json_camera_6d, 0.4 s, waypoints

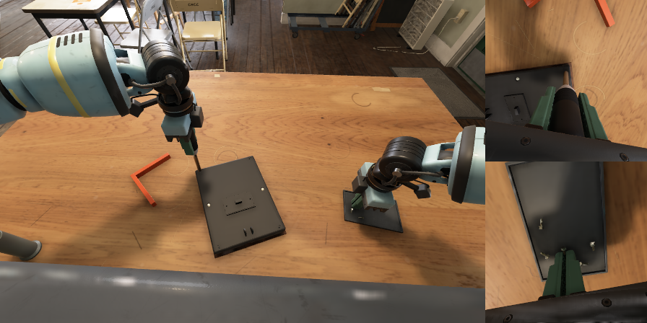R 324 118 583, 1 59 80, -17 79 -58, 3. L -133 -43 528, 1 58 81, 5 -81 58, 31. Base. Head 3 54. Camera 556, 0 -59 -81
{"right": {"position": [0.324, 0.118, 0.583], "rotation": [0.985, 0.136, -0.106, -0.172, 0.793, -0.584], "gripper": 0.003}, "left": {"position": [-0.133, -0.043, 0.528], "rotation": [-0.999, -0.034, 0.034, 0.047, -0.813, 0.580], "gripper": 0.031}, "base": [0.000, 0.000, 0.000], "head": [0.051, 0.941]}

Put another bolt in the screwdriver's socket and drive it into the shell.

{"right": {"position": [0.324, 0.118, 0.582], "rotation": [0.983, 0.144, -0.111, -0.182, 0.793, -0.581], "gripper": 0.006}, "left": {"position": [-0.131, -0.043, 0.530], "rotation": [-0.999, -0.035, 0.022, 0.041, -0.808, 0.588], "gripper": 0.002}, "base": [0.000, 0.000, 0.000], "head": [0.046, 0.942]}
